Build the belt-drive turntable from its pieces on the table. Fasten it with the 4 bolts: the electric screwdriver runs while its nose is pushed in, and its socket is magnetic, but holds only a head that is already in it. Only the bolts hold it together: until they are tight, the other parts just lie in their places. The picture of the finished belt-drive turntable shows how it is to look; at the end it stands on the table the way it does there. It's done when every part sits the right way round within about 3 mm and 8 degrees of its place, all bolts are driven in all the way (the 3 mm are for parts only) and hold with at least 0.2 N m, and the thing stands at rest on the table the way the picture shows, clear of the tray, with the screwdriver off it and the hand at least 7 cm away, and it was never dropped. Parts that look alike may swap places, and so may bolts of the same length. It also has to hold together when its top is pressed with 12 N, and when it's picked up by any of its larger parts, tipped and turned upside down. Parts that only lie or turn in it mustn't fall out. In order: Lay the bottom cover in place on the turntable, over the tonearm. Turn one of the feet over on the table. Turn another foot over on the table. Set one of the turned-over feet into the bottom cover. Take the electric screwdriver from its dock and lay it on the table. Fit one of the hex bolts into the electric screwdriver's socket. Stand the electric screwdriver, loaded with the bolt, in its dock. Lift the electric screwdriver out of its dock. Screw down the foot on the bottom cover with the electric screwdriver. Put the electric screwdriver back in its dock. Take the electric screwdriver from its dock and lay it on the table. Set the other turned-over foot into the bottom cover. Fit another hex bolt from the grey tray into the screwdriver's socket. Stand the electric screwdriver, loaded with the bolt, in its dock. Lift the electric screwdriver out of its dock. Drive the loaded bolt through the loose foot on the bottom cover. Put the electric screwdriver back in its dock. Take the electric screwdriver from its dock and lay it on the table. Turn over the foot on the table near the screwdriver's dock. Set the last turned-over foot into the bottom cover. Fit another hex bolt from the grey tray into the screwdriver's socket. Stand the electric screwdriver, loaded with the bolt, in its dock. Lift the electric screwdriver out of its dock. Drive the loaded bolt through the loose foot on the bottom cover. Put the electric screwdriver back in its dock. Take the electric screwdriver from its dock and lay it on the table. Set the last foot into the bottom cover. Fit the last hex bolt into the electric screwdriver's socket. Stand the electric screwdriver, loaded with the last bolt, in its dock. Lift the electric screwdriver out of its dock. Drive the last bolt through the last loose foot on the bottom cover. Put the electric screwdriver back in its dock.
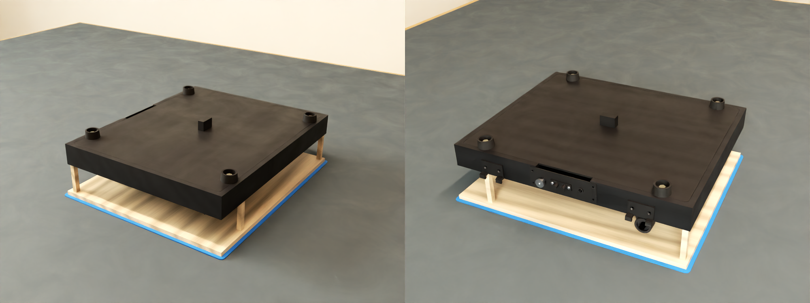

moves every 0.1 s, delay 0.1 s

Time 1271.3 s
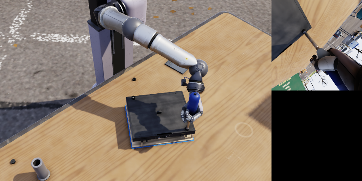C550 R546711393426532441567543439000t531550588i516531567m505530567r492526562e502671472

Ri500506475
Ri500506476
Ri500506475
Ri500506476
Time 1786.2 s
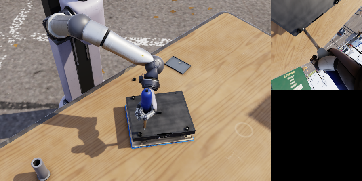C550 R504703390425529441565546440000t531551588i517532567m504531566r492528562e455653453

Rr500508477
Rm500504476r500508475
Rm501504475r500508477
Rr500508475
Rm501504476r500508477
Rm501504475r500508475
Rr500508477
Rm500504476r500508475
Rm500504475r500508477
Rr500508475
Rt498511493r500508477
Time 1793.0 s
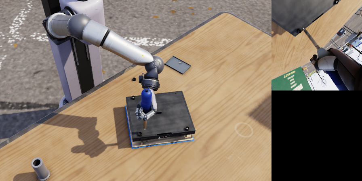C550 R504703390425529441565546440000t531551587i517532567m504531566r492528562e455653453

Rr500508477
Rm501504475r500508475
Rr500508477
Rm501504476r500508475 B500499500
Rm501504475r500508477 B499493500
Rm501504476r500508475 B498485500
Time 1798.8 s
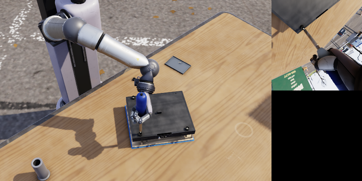C550 R500704387425529441565546440000t531551587i517532567m505531566r492528562e450654451

Rm501504475r500508477
Rm501504476r501508475
Rm501504475r500508477
Rm501504476r500508475
Rm501504475r500508477
Rm501504476r500508475
Ri501506475m501504475r500508477
Rm500504476r501508475
Rm500504475r500508477
Rt498511494m501504476r500508475
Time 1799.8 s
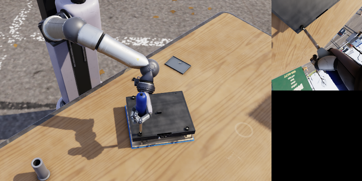C550 R500704387425529441565546440000t531551587i517532567m504531566r492528562e450654451

Rm501504475r500508477
Ri500507475m501504476r500508475
Rm501504475r500508477
Rm501504476r500508476
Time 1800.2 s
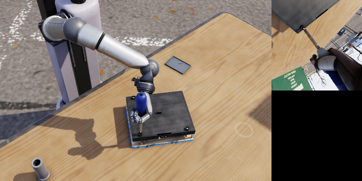C550 R500704387425529441565546440000t532551588i517532567m505531566r492528562e450654451

Rm501504475r500508477
Ri499507475m501504476r500508476
Rr500508477
Rr500508476
Rr500508477
Rr500508475
Rm500504475r500508477
Rm500504476r501508476
Rm500504475r500508477
Rm501504476r500508475
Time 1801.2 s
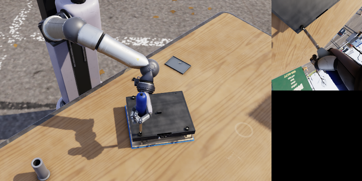C550 R500704387425529441565546440000t532551588i517532567m504531566r492528562e450654451

Rr500508477
Rr500508476
Rt496511493m501504475r500508477
Rm501504476r501508476
Rm501504475r500508477
Rm501504476r500508475
Rm501504475r500508477
Ri500506475m501504476r500508476
Rm501504475r500508477
Rm501504476r500508475
Rm501504475r500508477
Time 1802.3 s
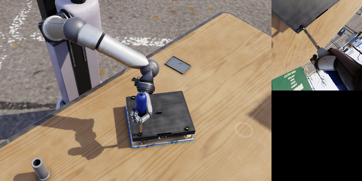C550 R500704387425529441565546440000t531552587i517532567m505531566r492528562e450654451

Rm501504476r501508476
Rm501504475r500508477
Rm501504476r500508475
Rr500508477
Rr500508476
Rr500508477
Rr500508475
Rr500508477
Rr501508476
Rm500504475r500508477
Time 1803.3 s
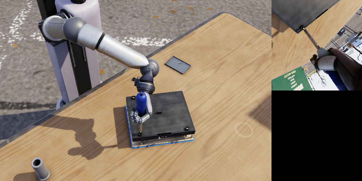C550 R500704387425529441565546440000t531552587i517532567m504531566r492528562e450654451

Rm500504476r500508475
Rr500508477
Rr500508476
Rm501504475r500508477
Rm501504476r501508476
Rr500508477
Rt497510494r501508475
Rr500508477
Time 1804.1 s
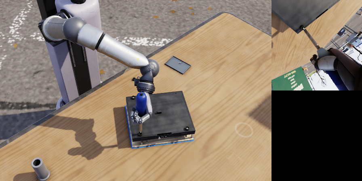C550 R500704387425529441565546440000t531552587i517532567m504531566r492528562e450654451

Rr500508475
Rr500508477
Rr500508476
Rr500508477
Rr500508475
Rr500508477
Rt498510494r500508476
Rr500508477
Rm501504476r501508476
Rt496510495r500508477
Rr500508476
Rr500508477
Rt497511494r500508476
Rr500508477
Rr500508476
Rr500508477
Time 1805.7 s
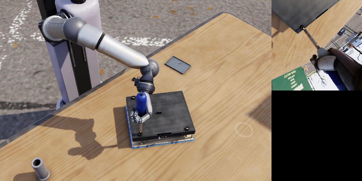C550 R500704387425529441565546440000t532551588i517532567m504531566r492528562e450654451

Rr501508476
Rr500508477
Rr500508476
Rr500508477
Rr500508476
Rr500508477
Rr500508476
Rr500508477
Rr501508476
Rr500508477
Rr500508476
Rr500508477
Rr500508476
Rr500508477
Rr500508476
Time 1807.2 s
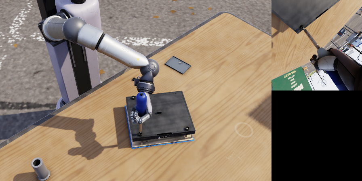C550 R500704387425529441565546440000t532551588i517532567m504531566r492528562e450654451

Rr500508477
Rt498511493r501508476 B500499500
Rr500508477 B500498500
Rr500508476
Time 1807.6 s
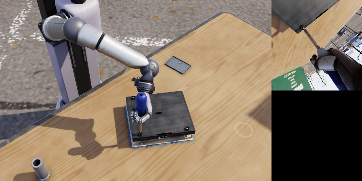C550 R499704387425529441565546440000t532551587i517532567m505531566r492528562e450654450

Rr500508477
Rr500508476
Rr500508477
Rr500508476
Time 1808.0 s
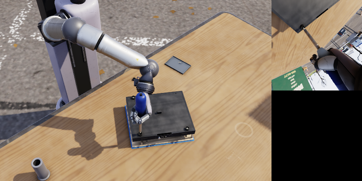C550 R499704387425529441565546440000t532551587i517532567m505531566r492528562e450654450

Rr500508477
Rr500508476
Rt496511494r500508477
Rr500508476
Rr500508477
Rr500508476
Ri499507475r500508477
Rr500508476
Rr500508477
Rr501508476
Rr500508477
Rr501508476
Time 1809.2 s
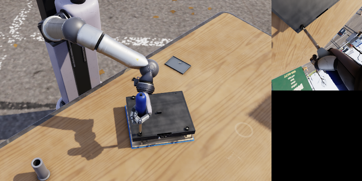C550 R499704387425529441565546440000t532551588i517532567m505531566r492528562e450654450

Rr500508477
R500500502r500508475
R500502502r500508477
R500506502i500506475r500508476e500508500
R500508501r500508477
R500509501r500508476e500513500
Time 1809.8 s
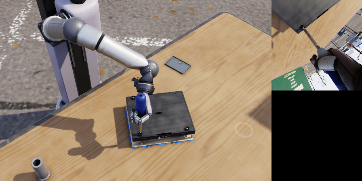C550 R499706387425529441565546440000t532551588i517532567m505531566r492528562e450656450

R500507501r500508477
R500498502r500508476e500499500
Rr500508477
Rr501508476
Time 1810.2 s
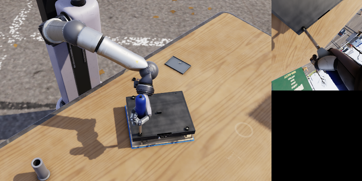C550 R499707387425530441566546440000t532551588i517532567m505531566r492528562e450657450

Rr500508477
Rr500508476
Rr500508477
Rr500508476
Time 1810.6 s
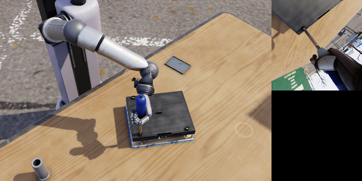C550 R499707387425529441566546440000t532551588i517532567m505531566r492528562e450657450

Rr500508477
Rr501508476
Rr500508477
Rr500508476
Rr500508477
Rr500508476
Rr500508477
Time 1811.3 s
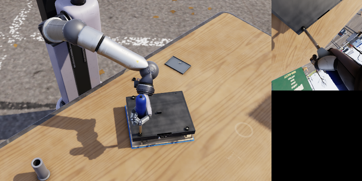C550 R499707387425529441565546440000t532551588i517532567m505531566r492528562e450656450

Rr500508476
Rr500508477
Rr500508476
Rr500508477
Rr501508476
Rr500508477
Rr500508476
Rr500508477
Rr500508476
Rr500508477
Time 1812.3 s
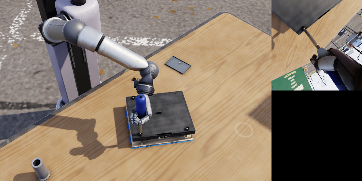C550 R499707387425529441565546440000t532551588i517532567m505531566r492528562e450656450

Rr500508476
Rr500508477
Rr501508476
Rr500508477
Rr500508476
Rr500508477
Rr500508476
Rr500508477
Rr501508476
Rr500508477
Rr500508476
Rr500508477
Rr500508476
Rr500508477
